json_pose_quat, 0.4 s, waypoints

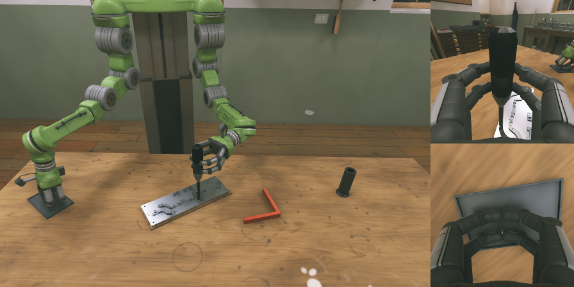R 486 -466 3, 7 -12 -99, -84 -54 0, 0, tips 18 -6 130, 18 6 130, -18 6 130, -18 -7 130. L 607 47 185, 57 -82 -10, -82 -57 -1, 26, tips 18 21 146, 18 -22 146, -18 -21 145, -18 21 146. Base. Camera 1292 -64 717, -81 20 -55, 23 97 1
{"right": {"position": [0.486, -0.466, 0.003], "rotation": [0.035, 0.874, -0.480, 0.062], "gripper": 0.000, "thumb": [0.018, -0.006, 0.130], "index": [0.018, 0.006, 0.130], "middle": [-0.018, 0.006, 0.130], "ring": [-0.018, -0.007, 0.130]}, "left": {"position": [0.607, 0.047, 0.185], "rotation": [0.308, 0.657, -0.346, 0.594], "gripper": 0.026, "thumb": [0.018, 0.021, 0.146], "index": [0.018, -0.022, 0.146], "middle": [-0.018, -0.021, 0.145], "ring": [-0.018, 0.021, 0.146]}, "base": [0.000, 0.000, 0.000]}

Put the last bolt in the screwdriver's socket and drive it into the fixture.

{"right": {"position": [0.487, -0.465, 0.012], "thumb": [0.018, -0.005, 0.129], "index": [0.018, 0.002, 0.128], "middle": [-0.018, 0.003, 0.128], "ring": [-0.018, -0.003, 0.128]}, "left": {"position": [0.606, 0.047, 0.180], "rotation": [0.307, 0.660, -0.347, 0.591], "gripper": 0.012, "thumb": [0.017, -0.009, 0.131], "index": [0.019, 0.021, 0.121], "middle": [-0.017, 0.021, 0.121], "ring": [-0.017, -0.021, 0.122]}}
